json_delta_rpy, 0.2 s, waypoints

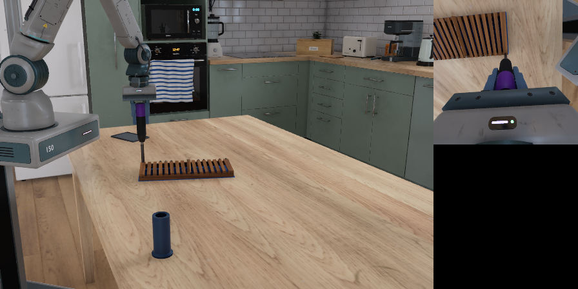R 311 247 173, 0 1 -100, -92 -40 0, 31. Base. Camera 990 -1156 513, -27 93 -27, 96 28 0

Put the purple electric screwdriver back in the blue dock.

{"arm": {"position": {"x": 2.3, "y": -0.4, "z": 1.0}, "rotation": {"roll": -0.5, "pitch": 1.0, "yaw": 0.0}, "grip": 0.20}}
